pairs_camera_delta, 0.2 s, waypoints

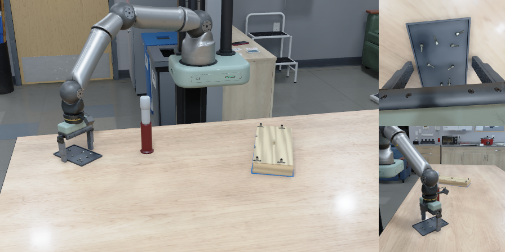R -391 92 1712, 0 92 40, -60 32 -73, 110. Base. Camera 771, 0 -92 -39

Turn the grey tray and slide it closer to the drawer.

position x=+0 y=+3 z=+2 rotation rx=+0.0 ry=-0.4 rz=-0.3 | base forward=+0 left=+0 turn_left=+0.0
